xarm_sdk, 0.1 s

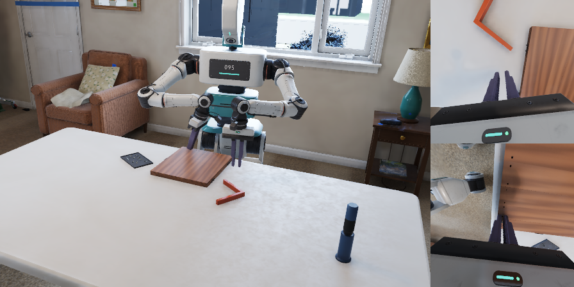R 314 -149 35, -6 -30 -95, 98 -19 0, 6. L 523 115 70, 0 -1 -100, 2 -100 1, 16. Base. Camera 2025 326 767, -91 -19 -37, -21 98 3
right.set_servo_cartesian([314.1, -148.6, 35.1, 179.9, 17.8, 79.1])
right.set_gripper_position(40)
left.set_servo_cartesian([522.8, 114.8, 70.1, 179.6, 0.1, 1.4])
left.set_gripper_position(106)
base.move(0.0, 0.0, 0.0)

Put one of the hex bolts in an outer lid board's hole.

right.set_servo_cartesian([314.0, -149.6, 35.1, 179.9, 17.8, 79.1])
right.set_gripper_position(140)
left.set_servo_cartesian([522.7, 114.8, 69.8, 179.6, 0.2, 1.4])
base.move(0.0, -0.1, 0.0)
